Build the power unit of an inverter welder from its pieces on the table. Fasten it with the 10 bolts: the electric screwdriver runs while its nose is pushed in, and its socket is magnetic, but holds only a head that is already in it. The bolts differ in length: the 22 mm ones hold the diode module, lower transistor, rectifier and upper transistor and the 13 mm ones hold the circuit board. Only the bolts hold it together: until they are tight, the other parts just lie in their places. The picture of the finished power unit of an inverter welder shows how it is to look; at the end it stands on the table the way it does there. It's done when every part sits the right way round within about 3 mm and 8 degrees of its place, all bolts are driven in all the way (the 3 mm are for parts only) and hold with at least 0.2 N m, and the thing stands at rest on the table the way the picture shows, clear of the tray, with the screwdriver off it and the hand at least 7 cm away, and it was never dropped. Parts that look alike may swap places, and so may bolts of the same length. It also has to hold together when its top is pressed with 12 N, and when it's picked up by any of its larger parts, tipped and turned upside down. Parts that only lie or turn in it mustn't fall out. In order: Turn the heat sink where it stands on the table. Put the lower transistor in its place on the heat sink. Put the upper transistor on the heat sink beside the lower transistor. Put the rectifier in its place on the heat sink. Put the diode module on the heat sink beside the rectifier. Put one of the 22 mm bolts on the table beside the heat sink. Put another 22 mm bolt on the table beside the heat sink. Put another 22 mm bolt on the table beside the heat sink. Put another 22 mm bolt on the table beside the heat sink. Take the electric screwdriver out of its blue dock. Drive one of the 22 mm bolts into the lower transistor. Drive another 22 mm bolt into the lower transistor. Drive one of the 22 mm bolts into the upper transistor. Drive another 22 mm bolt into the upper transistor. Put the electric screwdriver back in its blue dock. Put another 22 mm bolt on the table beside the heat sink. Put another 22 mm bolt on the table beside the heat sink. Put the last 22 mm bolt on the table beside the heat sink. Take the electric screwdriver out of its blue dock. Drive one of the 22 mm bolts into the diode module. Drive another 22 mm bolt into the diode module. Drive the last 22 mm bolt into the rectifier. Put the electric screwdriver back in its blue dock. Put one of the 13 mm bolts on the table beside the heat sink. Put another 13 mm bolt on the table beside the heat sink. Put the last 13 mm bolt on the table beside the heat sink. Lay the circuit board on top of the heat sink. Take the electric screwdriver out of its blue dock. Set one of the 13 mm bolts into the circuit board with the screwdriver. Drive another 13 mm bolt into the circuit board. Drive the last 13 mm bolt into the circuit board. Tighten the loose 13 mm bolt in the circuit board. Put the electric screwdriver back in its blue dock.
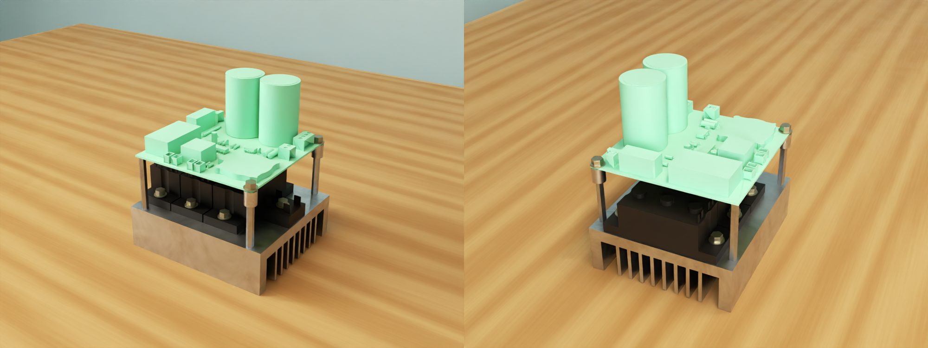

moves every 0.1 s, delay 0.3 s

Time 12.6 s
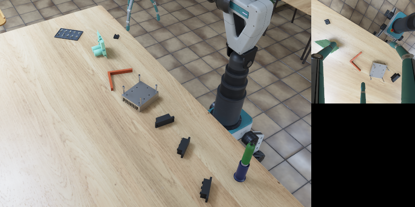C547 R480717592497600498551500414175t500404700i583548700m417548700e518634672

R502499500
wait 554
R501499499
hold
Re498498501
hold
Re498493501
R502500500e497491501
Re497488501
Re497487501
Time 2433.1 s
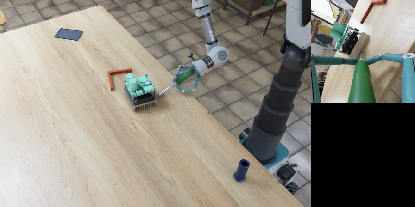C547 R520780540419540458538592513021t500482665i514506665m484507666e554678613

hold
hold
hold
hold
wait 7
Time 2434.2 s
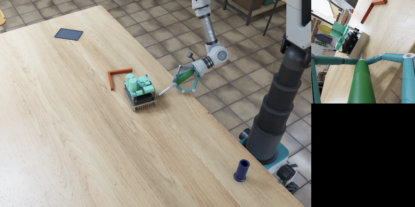C547 R519780540418540458538591514021t500482665i514506665m484507666e554678613

hold
hold
Rm520486485
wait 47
Ri483488487
hold
hold
hold
hold
hold
hold
hold
hold
hold
hold
hold
hold
hold
hold
hold
hold
hold
hold
hold
hold
hold
hold
hold
hold
hold
Ri483489487
hold
hold
hold
hold
hold
R501498499
R500498498
R499498498
R498498497
R497498497
R496498497
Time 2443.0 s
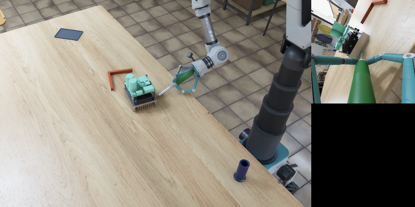C547 R519780540418540458538591514021t500482665i514506665m484507666e554678613

R496498498
R497498498
R497498498
R497498497
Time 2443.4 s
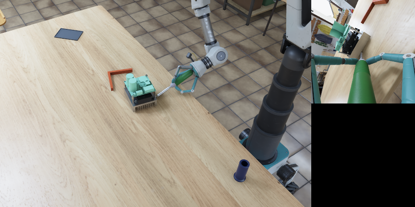C547 R518780539418540458538591514021t500482665i514506665m484507666e554678613

R497498497
R497499497
R498500498
hold
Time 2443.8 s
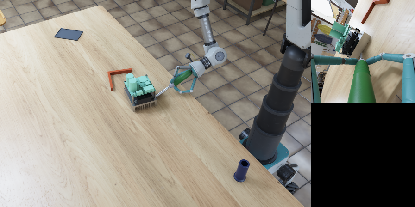C547 R516780538418540458538591514021t500482665i514506665m484507666e554678613

R499500499t500517490
hold
hold
hold
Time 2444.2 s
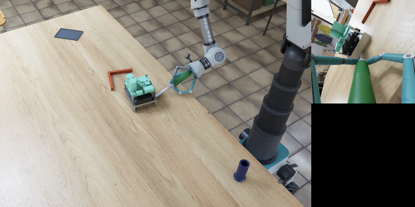C547 R516780538418540458538592514021t500482665i514506665m484507666e553678612

hold
hold
hold
hold
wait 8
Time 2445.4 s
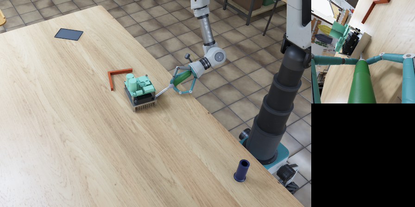C547 R516780538418540458538592514021t500481665i514506665m484507666e554678612

R501497500
R504495501
R509492503t500518489
R516490505500501500500
R524491507500504500500
R528493506500506500500
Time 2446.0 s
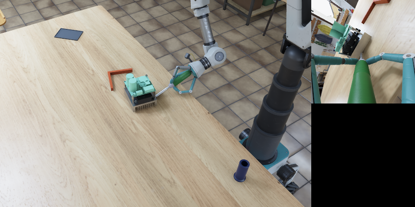C547 R516780538418540458538592514021t500482665i514506665m484507666e554678613

R528496504500507500500
R523497503500507500500
R515498501
R508498501
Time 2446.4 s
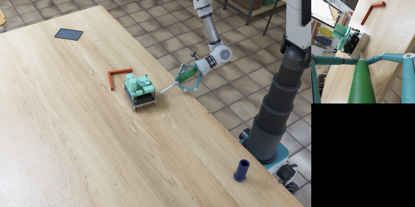C547 R523778541417540462538592512021t500482665i514506665m484507666e555679614

hold
hold
hold
hold
